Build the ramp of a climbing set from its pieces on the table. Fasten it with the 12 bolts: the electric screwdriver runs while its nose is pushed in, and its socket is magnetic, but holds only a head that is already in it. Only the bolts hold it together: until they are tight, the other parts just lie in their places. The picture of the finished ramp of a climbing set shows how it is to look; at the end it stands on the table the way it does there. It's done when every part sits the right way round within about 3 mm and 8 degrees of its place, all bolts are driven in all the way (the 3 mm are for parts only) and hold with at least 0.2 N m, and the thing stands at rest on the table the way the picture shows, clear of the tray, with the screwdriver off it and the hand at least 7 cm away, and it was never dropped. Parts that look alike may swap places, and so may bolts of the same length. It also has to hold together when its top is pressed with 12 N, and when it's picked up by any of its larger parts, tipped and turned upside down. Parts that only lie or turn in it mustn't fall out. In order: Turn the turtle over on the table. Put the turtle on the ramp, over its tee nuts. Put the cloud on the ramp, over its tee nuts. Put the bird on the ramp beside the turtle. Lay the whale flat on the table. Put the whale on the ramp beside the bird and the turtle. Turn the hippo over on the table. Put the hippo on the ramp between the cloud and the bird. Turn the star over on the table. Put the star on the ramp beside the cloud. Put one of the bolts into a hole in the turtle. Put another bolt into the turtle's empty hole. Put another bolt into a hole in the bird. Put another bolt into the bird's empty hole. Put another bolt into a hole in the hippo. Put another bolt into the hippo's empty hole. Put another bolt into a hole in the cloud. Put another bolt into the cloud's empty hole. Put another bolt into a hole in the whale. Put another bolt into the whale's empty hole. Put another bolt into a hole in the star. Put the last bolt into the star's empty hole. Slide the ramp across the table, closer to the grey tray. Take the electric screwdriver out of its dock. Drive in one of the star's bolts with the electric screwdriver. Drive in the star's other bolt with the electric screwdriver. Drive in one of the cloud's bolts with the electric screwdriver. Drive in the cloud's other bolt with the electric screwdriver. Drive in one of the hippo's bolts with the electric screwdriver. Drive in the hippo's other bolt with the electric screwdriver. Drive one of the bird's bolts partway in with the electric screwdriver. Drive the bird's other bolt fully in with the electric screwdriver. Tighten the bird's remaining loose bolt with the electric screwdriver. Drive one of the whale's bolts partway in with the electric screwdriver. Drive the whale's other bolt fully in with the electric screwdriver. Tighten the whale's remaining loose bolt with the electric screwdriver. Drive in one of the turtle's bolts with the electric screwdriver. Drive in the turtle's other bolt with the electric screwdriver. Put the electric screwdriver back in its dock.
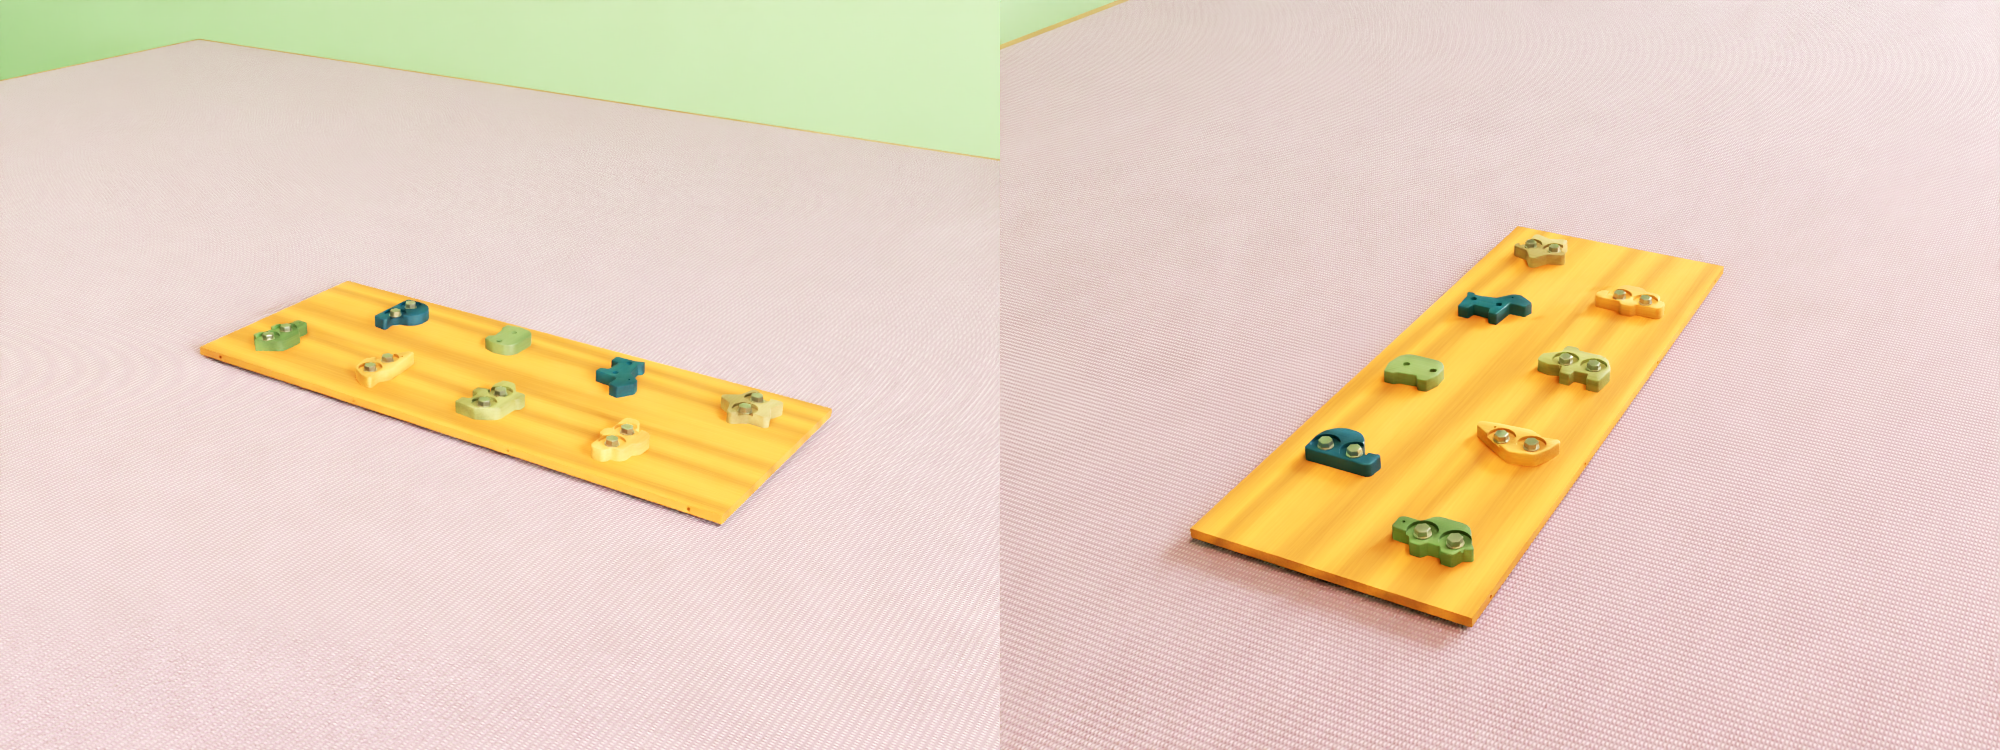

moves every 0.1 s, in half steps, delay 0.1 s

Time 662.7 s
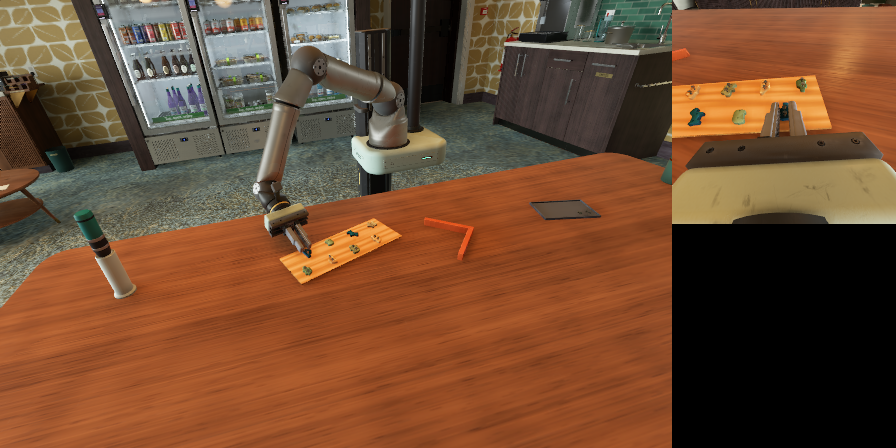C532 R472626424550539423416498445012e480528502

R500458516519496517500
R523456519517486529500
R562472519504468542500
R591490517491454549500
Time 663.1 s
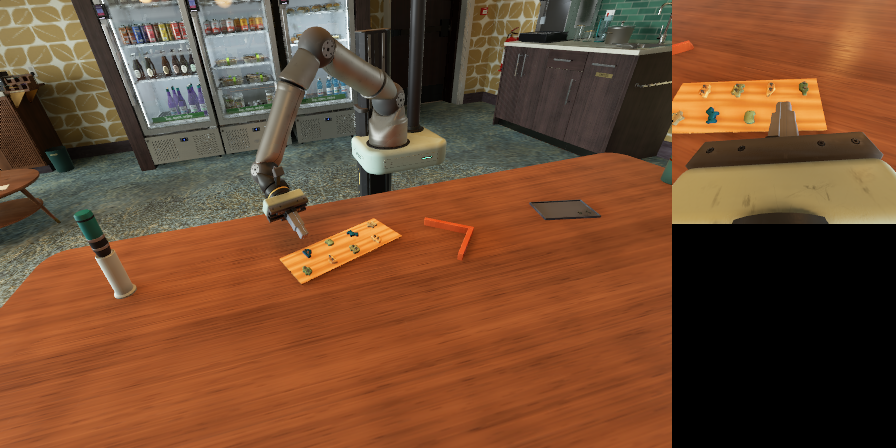C532 R473618427547552429419493441000e488516503

R600498513484446548500
R600500513480442546500
R603502514479440544500
R606502515478438543500
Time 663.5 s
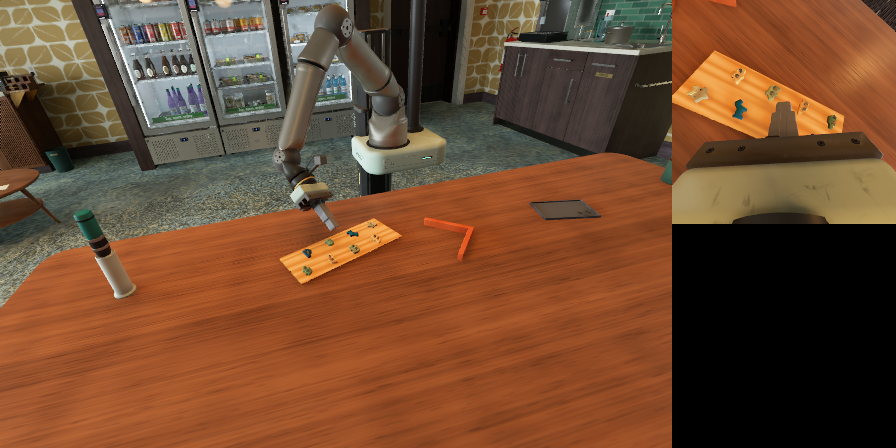C532 R494617431551564442456462419000e500506503

R603502514477436541500
R601502515476436539500
R603500514477434536500
R603500514477432536500
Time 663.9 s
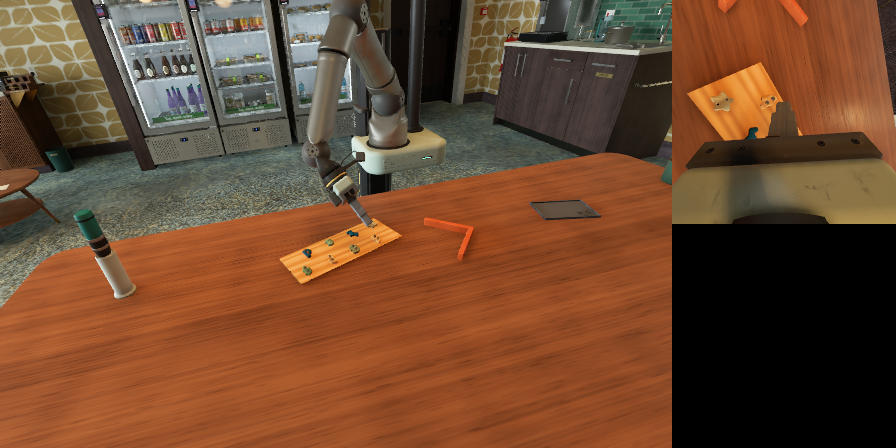C532 R517617434554571455511441420000e510500503

R603502514476430535500
R603502514476428530500
R601500515475426528500
R601498515475426528500e558488496
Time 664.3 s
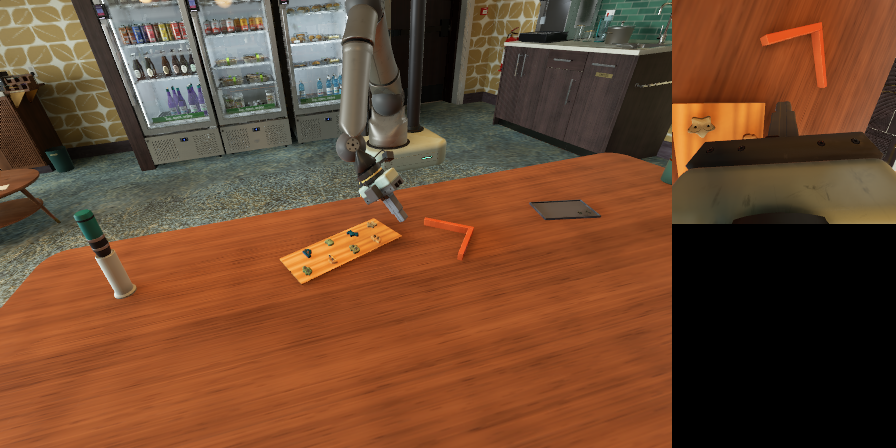C532 R539618437554579471563439452000e521496502

R603500514476426526500
R605504513475424524500
R602504512474422522500
R605500513475422521500
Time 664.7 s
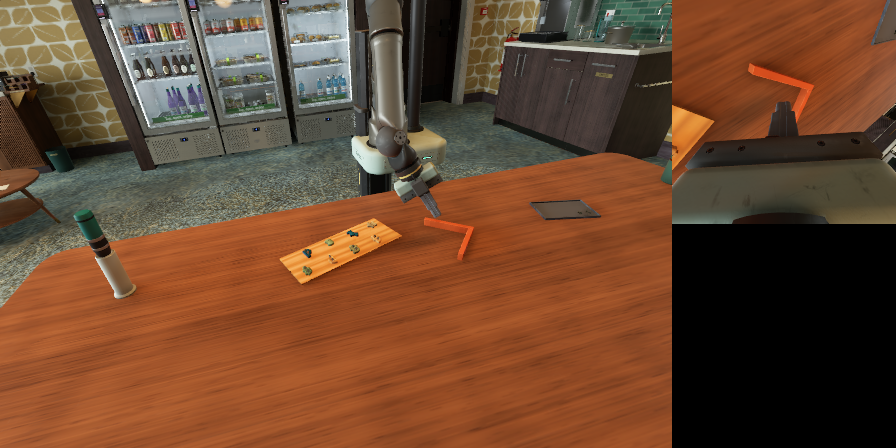C532 R562618441551585485586450509000e533494501

R603500514476422519500
R602500517478422518500
R601502518480422517500
R604504516479420515500
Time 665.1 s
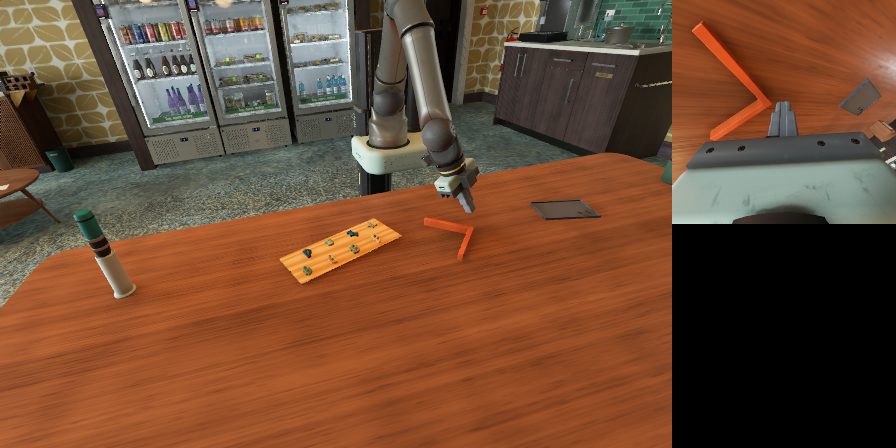C532 R585618444543590497569470566000e545494500

R602504512479420512500
R602502512481422511500
R601502515481422511500
R602500517481420511500e568522502
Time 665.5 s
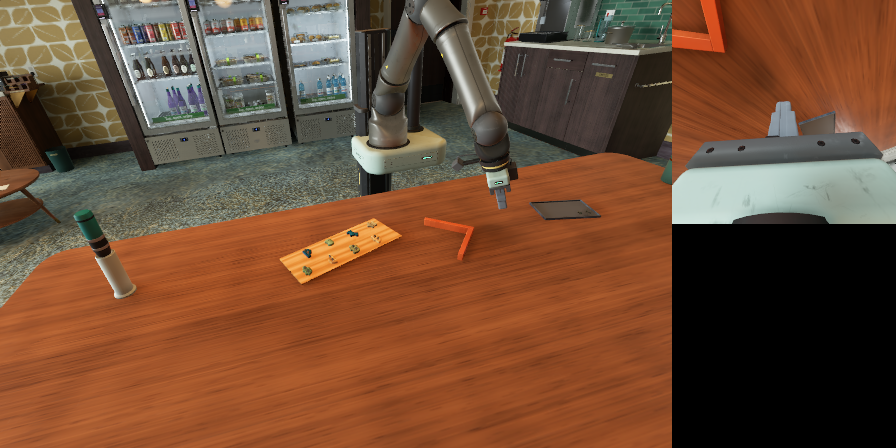C532 R605619447533594505526485595000e559497499

R601498518484420509500
R601498515484422509500
R602502512486422508500
R608504514489422509500
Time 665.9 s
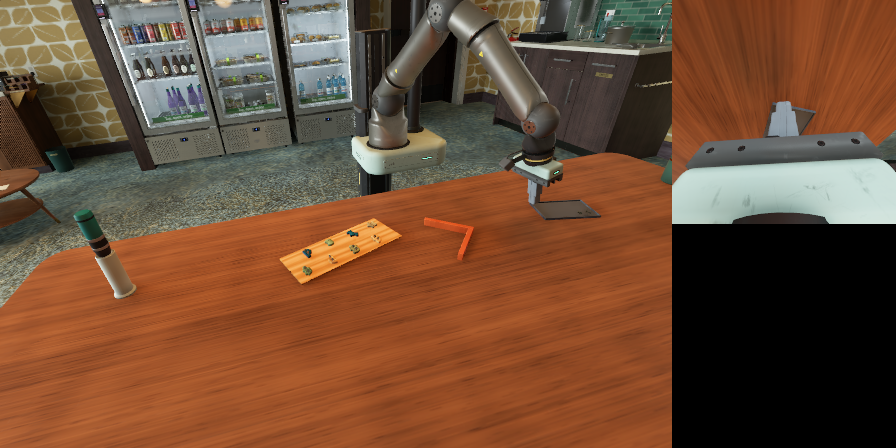C532 R630618451520598509459499591000e573503498

R606502515489424509500
R600502516491426508500e571548503
R591508514492430507500
R571520510494446506500
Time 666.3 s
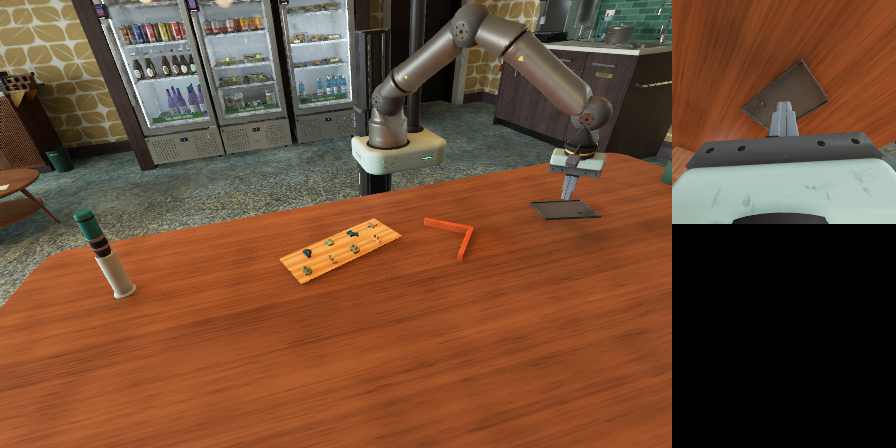C532 R653619454507599510415501553000e589514497

R538532506497472502500
R515530503498490501500
R504516500
hold
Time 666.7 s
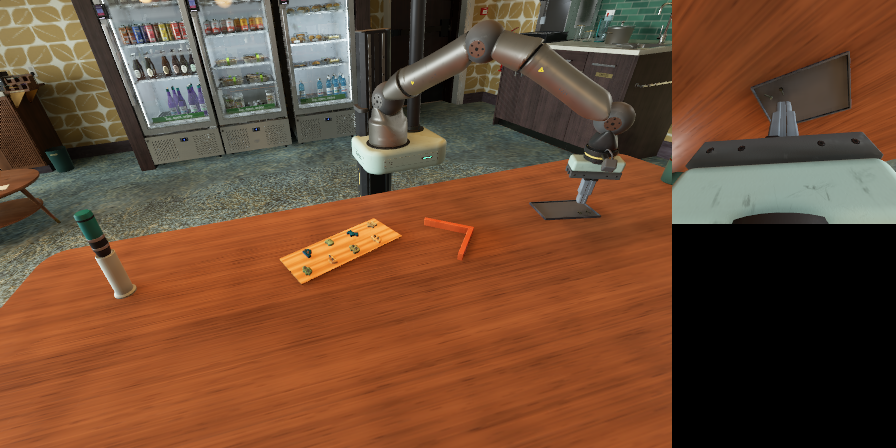C532 R663624455501600508404499529000e597523497

hold
hold
hold
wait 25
R499504491496500500500
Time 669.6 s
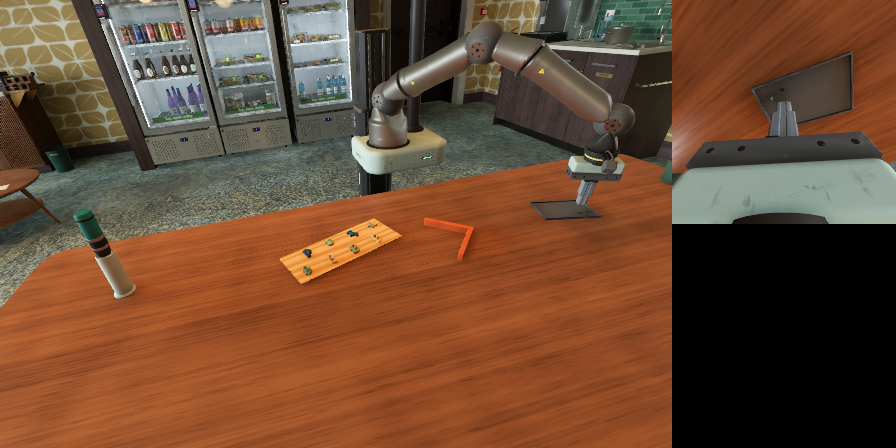C532 R663625455502600508404499529000e597523497

R499510478490500503500
R499514475490500503500
R501514481492500502500
R500512488
